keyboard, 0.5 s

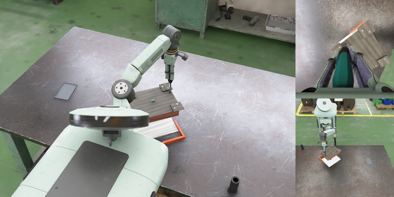R 106 1128 1372, 2 100 1, -32 1 -95, 27. Base. Camera 1448, -1 69 73, 100 1 0

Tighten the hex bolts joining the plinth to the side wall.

> x27
